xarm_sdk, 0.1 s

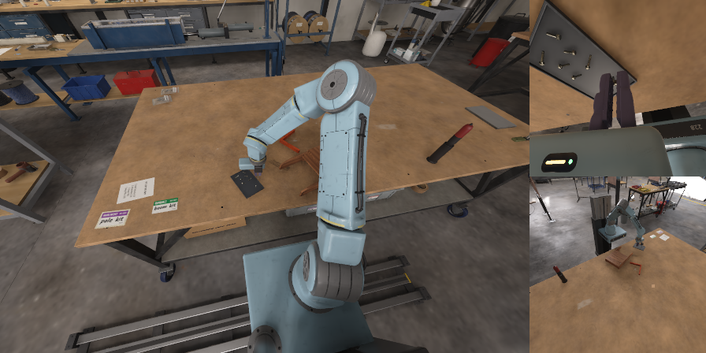R 502 101 56, 4 -1 -100, -13 -99 0, 6. Base. Camera 13 170 675, 60 -12 -79, -20 -98 0
arm.set_servo_cartesian([502.1, 100.6, 56.5, 180.0, -2.3, -7.7])
arm.set_gripper_position(70)
base.move(0.0, 0.0, 0.0)

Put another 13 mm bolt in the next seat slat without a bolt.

arm.set_servo_cartesian([520.7, 55.5, 66.4, 179.9, -9.3, -22.5])
arm.set_gripper_position(1)
